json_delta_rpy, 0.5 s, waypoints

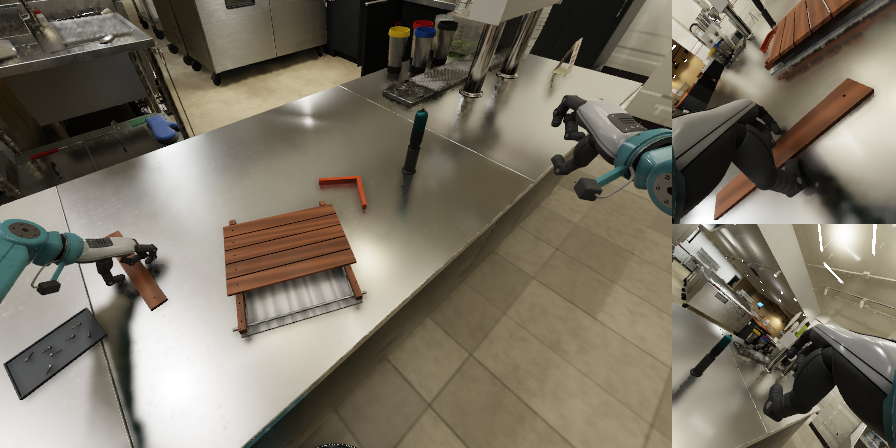R 589 -380 316, 64 0 -77, 77 -1 64, 30, tips 16 16 107, 16 78 108, 6 43 74. L 527 483 -1, 1 -1 -100, -72 69 -1, 30, tips 16 -16 107, 16 -78 108, 6 -44 74. Base. Head 0 48. Camera 151 0 591, 67 0 -74, 0 -100 0

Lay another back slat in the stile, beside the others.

{"right": {"position": {"x": 0.0, "y": 0.0, "z": -0.1}, "thumb": {"thumb_x": 0.0, "thumb_y": -0.1, "thumb_z": 0.1}, "index": {"index_x": 0.0, "index_y": 0.1, "index_z": 0.0}, "middle": {"middle_x": 0.0, "middle_y": 0.0, "middle_z": 0.1}}, "left": {"position": {"x": -0.1, "y": 0.2, "z": -3.1}, "rotation": {"roll": 0.1, "pitch": 0.0, "yaw": 0.0}, "thumb": {"thumb_x": -0.4, "thumb_y": 1.1, "thumb_z": 0.0}, "index": {"index_x": 0.1, "index_y": -0.2, "index_z": -0.7}, "middle": {"middle_x": 0.0, "middle_y": -0.2, "middle_z": -0.6}}, "base": {"forward": 0.1, "left": 0.0, "turn_left": 0.0}}
